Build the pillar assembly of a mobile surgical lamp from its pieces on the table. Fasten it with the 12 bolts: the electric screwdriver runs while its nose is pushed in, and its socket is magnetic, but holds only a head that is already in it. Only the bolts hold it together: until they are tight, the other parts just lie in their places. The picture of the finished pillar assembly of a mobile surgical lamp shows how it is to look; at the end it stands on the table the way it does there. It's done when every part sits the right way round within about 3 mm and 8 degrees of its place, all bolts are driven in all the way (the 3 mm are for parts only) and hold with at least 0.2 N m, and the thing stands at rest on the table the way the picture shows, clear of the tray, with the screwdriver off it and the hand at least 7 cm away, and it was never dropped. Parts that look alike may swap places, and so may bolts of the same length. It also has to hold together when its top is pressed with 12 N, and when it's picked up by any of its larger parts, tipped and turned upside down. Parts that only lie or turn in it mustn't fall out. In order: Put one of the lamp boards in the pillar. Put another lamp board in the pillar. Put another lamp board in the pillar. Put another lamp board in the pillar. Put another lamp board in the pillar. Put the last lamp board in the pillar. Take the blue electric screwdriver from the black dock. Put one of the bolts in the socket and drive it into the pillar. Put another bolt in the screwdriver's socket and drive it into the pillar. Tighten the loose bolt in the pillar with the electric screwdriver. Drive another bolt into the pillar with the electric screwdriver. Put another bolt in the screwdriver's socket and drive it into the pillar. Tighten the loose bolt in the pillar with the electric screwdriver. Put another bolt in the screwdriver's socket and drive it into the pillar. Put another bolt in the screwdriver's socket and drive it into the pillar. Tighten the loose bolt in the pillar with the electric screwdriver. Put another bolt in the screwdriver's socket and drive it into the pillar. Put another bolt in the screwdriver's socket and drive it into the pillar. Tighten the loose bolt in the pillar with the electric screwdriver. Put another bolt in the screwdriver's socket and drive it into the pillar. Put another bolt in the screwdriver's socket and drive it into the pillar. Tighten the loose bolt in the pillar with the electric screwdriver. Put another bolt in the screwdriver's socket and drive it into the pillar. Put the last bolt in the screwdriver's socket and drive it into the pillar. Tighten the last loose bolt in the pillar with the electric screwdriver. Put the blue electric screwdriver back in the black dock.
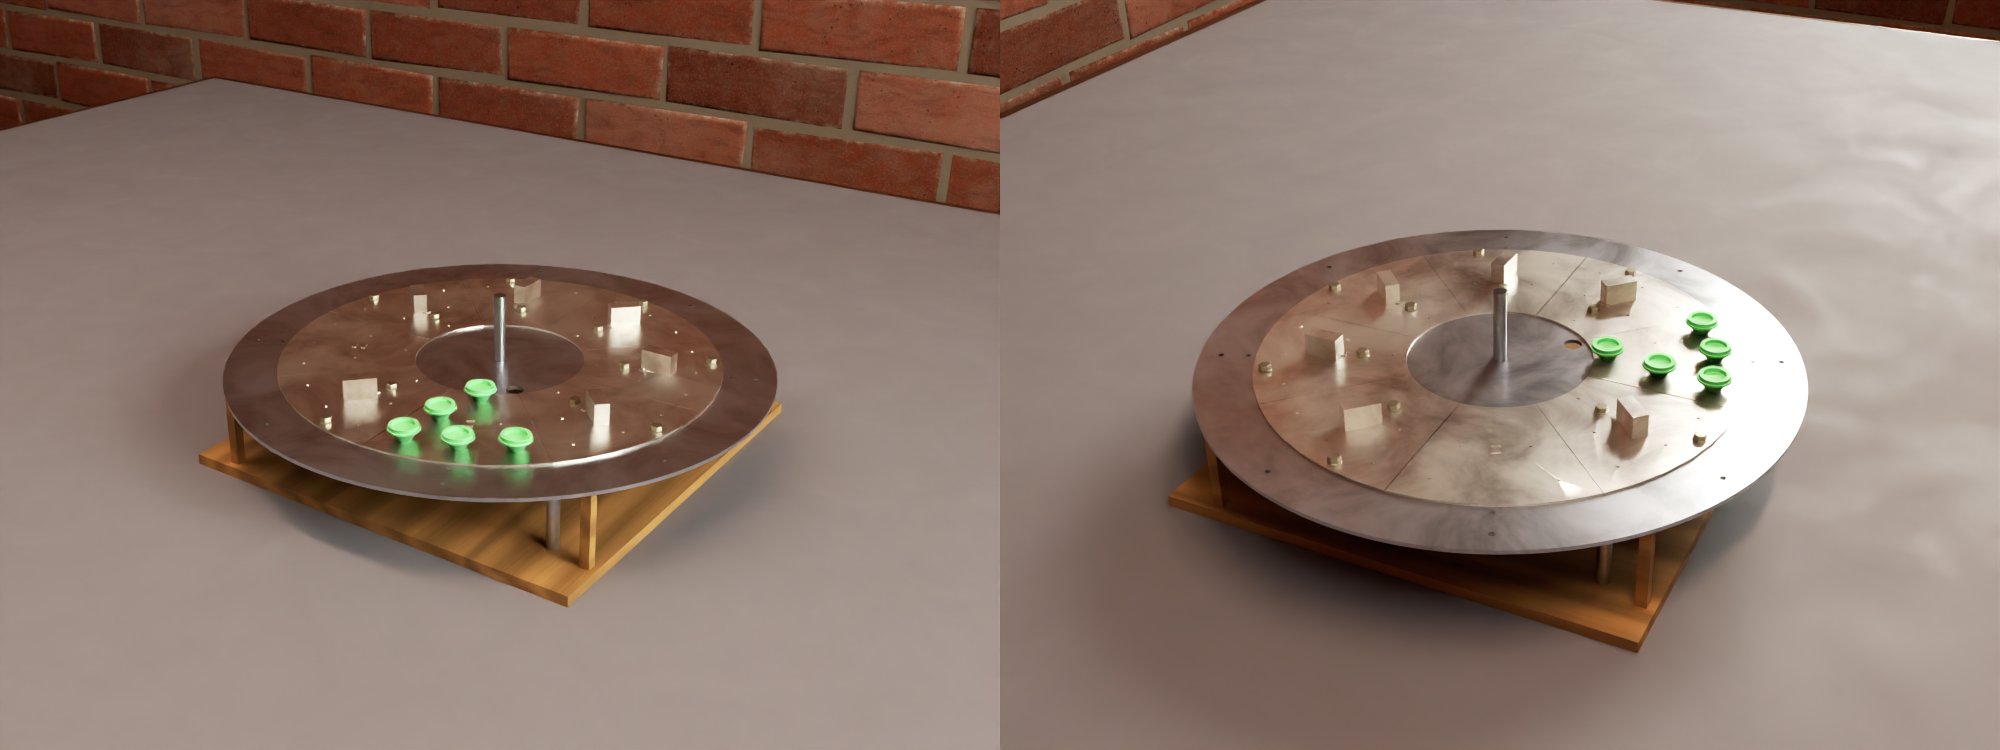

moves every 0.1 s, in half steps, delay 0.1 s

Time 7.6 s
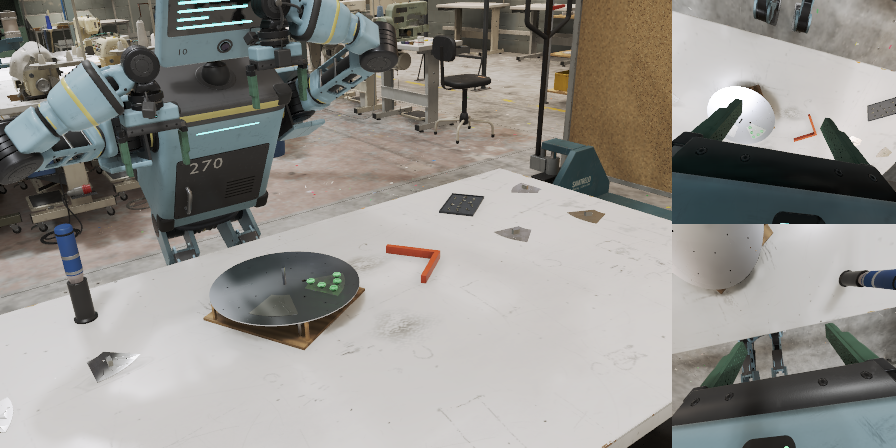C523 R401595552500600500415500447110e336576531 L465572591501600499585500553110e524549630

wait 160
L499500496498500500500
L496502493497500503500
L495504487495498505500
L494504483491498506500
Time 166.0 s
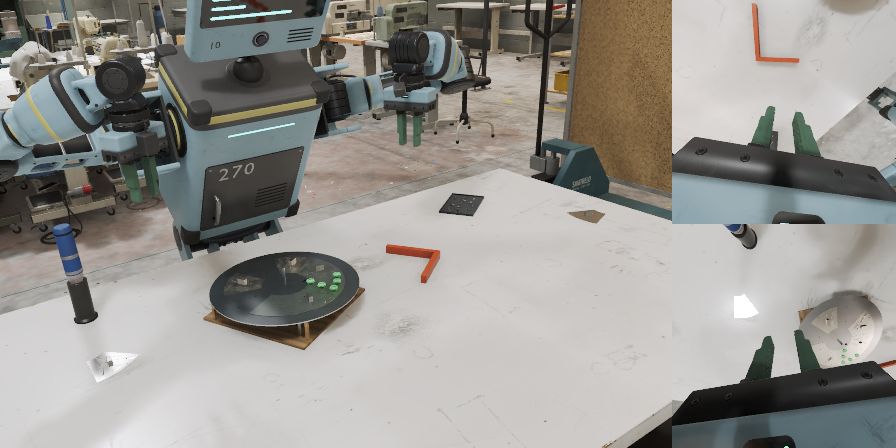C523 R407595507501600500551499586030e336571510 L540599589500600499416500555026e575570652

L526484525502490498500
L516490517500494500500
L510494508
L505498503500498500500
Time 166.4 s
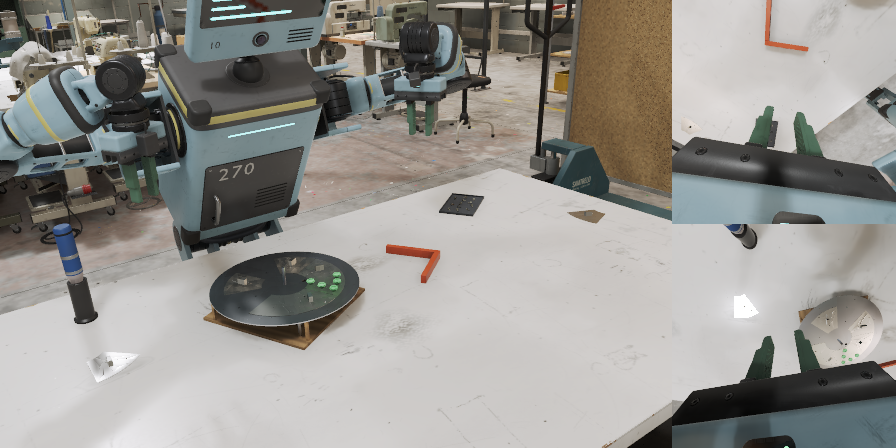C523 R407595507501600500551499586030e336571510 L546596594501600499412501548030e574571659

hold
hold
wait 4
B500499500
B499495500
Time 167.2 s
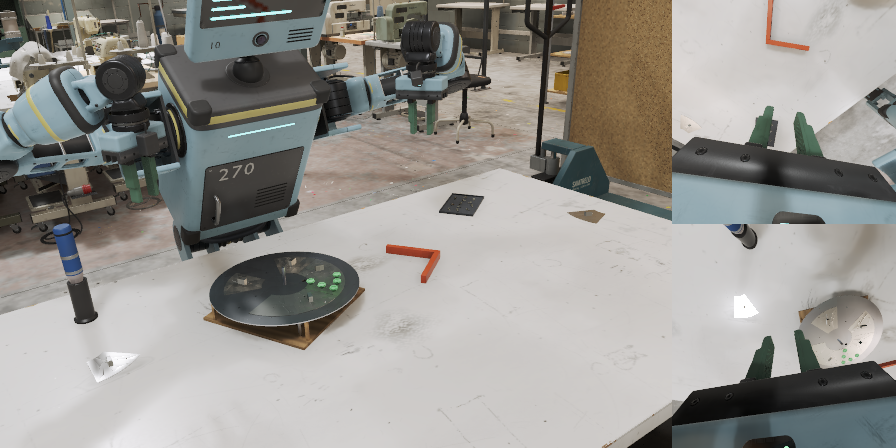C523 R407595507501600500551499586030e336571510 L546595595501600499412501547030e574571660

B497488500
B495481500
B494475500
B493470500
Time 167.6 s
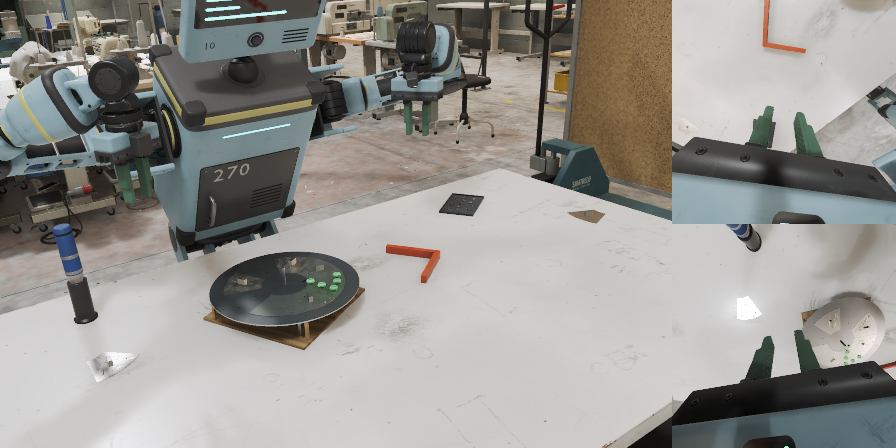C523 R403595505500600500551499586030e332571508 L542596593500600499412501547030e569571658

B493468500
B492467500
B493468499
B493471499
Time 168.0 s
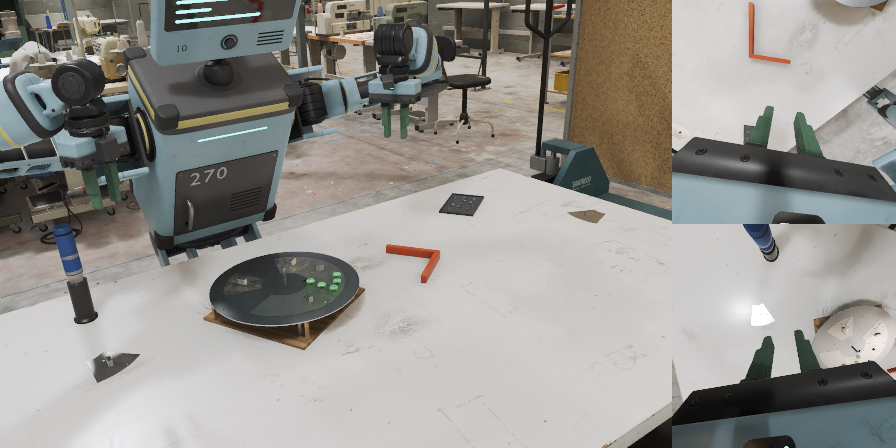C523 R389595501501600500551499586030e318571504 L528595589500600499412501547030e556571654

L502500500 B494476500
B496482500
B498489500
hold
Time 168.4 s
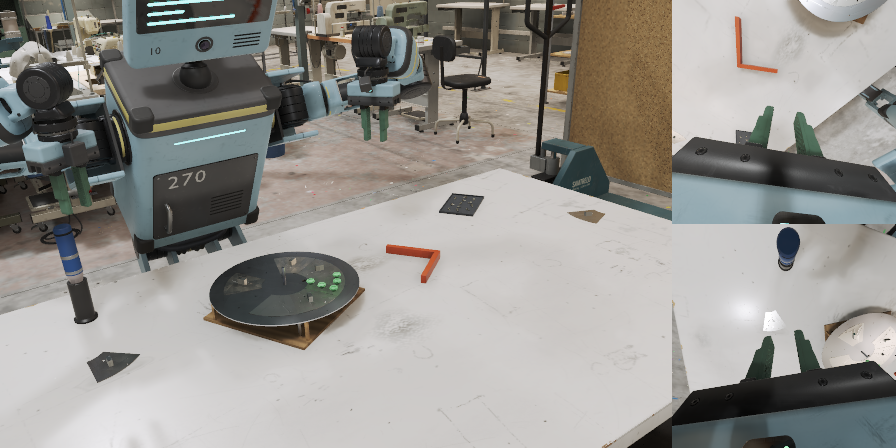C523 R378595497501600501551499586030e307571500 L517595585501600499412501547030e546571650

hold
hold
hold
hold
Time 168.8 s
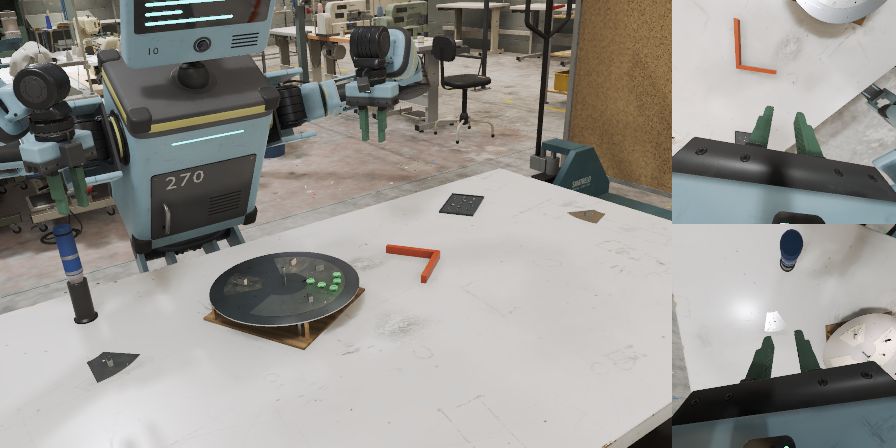C523 R378595497501600500551499586030e307571500 L517595585500600499412501547030e545571649

hold
hold
hold
hold
hold
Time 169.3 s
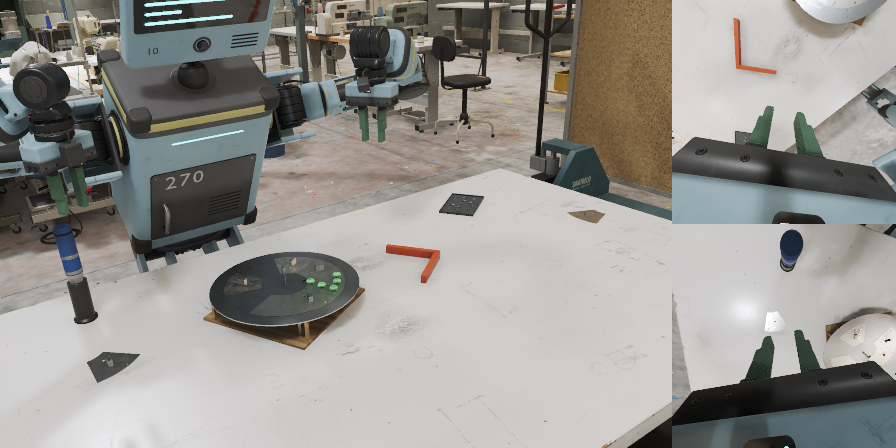C523 R378595497501600500551499586030e307571500 L517595584501600499412501547030e545571649

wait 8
R502504498500490500500
R503510495500476500500
R506520490500460500500
R507528486500444500500
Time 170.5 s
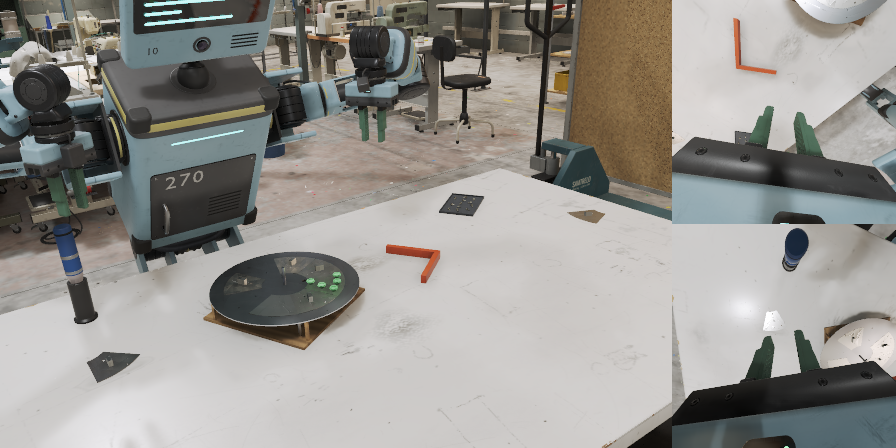C523 R378596496501600500543499590030e307571500 L517595584501600499412501547030e545571649

R507532484500436500500
R507532484500434500503
R506532482500432500500
R508534482500432500496e500508500
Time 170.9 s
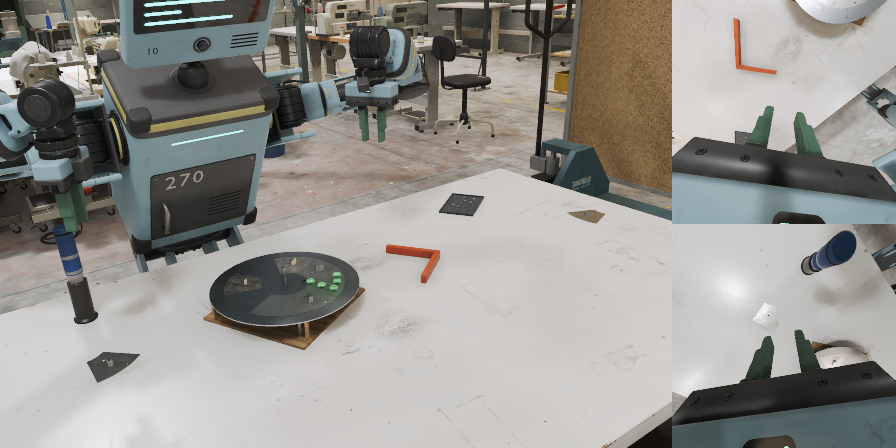C523 R379602493500600501499499600033e307574499 L517595584501600499412501547030e545571649

R508536482500434500500
R507532484500434498496
R507532484500432498500
R509534484500434500500
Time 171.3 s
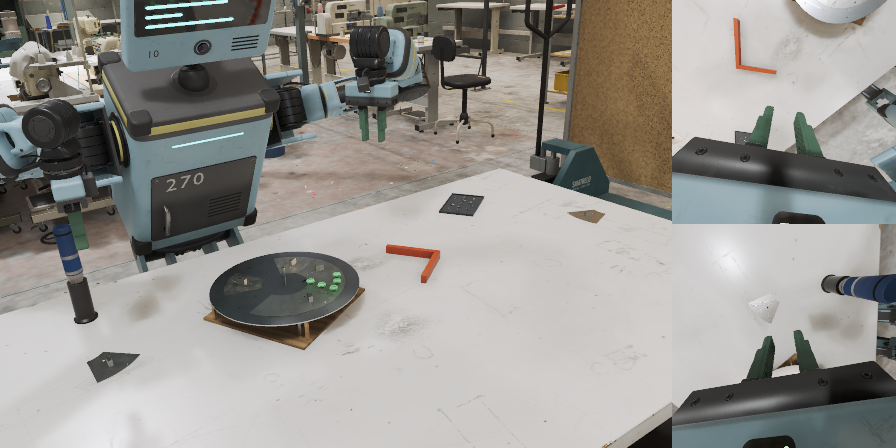C523 R381610489500600501451499587028e308577498 L517595584501600499412501547030e545572649

R509534484500434500500
R506532482500432500500
R505532485500434500500e502506500
R507532484498434500500
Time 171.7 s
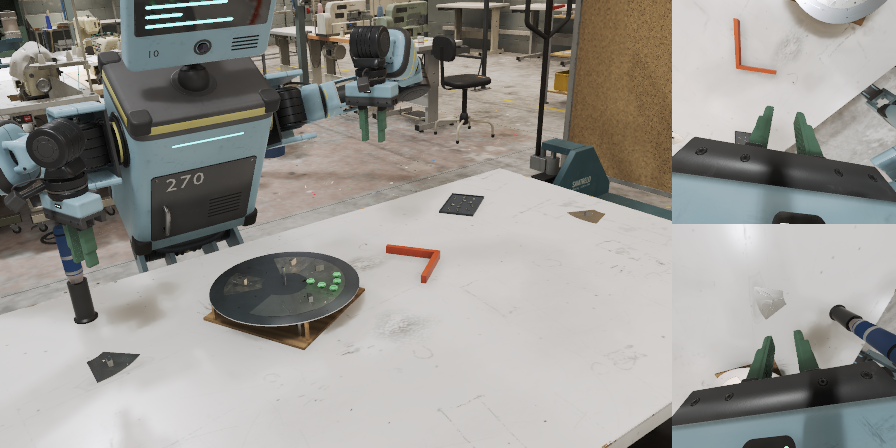C523 R383617485500600501414499552028e309580497 L517595584501600499412501547030e545572649

R509532484498432498500
R509536484500434500503
R508536482500434500500
R508542482500434500500
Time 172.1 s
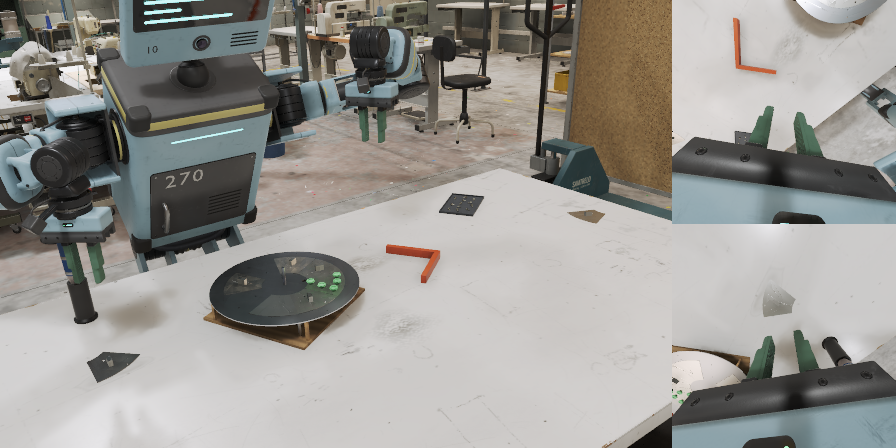C523 R384624482500600500400500504029e310582496 L517595584501600500412501547030e545571650

R506550482500436500496
R505560485500440500500e503512497
R504568489500454500500
R503568495500474498500
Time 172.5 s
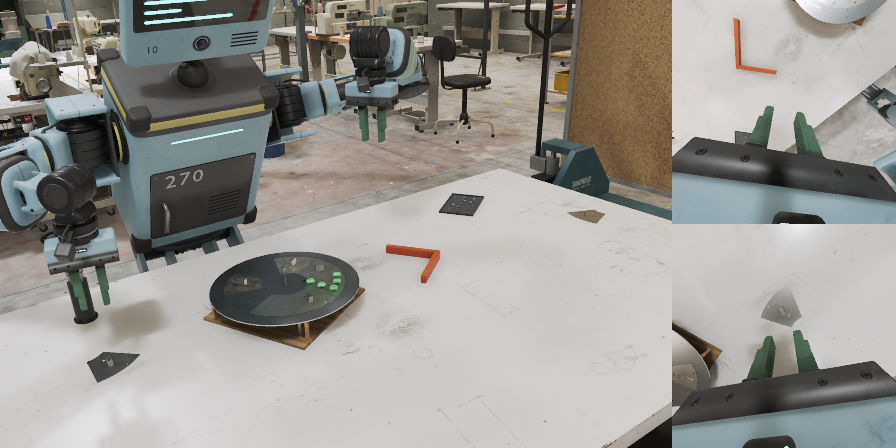C523 R386636478499600500409500458027e311585496 L517595584501600499412501547030e545571650

R502562498500488498500
R500550498
R500536500
R500524502
